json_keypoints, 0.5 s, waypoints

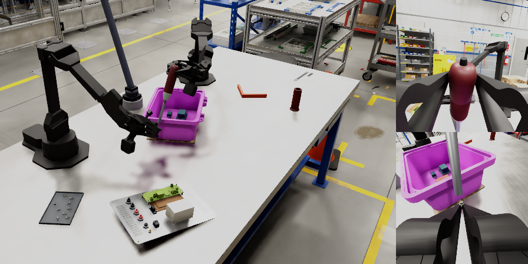R 348 -240 108, -1 82 -58, 100 -4 -7, 2. L 357 -141 312, -9 -98 17, -100 9 1, 35. Camera 1162 -1195 852, -47 72 -52, 83 56 3
{"right": {"points": [348.8, -338.1, 177.1, 337.1, -239.8, 108.4, 358.9, -240.7, 106.9]}, "left": {"points": [367.3, -22.7, 292.1, 329.5, -138.1, 312.3, 384.2, -143.0, 311.6]}}

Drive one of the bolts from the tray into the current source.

{"right": {"points": [347.8, -334.5, 184.1, 337.0, -236.3, 115.3, 356.9, -237.1, 113.8]}, "left": {"points": [367.0, -22.6, 292.2, 333.9, -138.3, 312.5, 378.6, -142.5, 312.2]}}
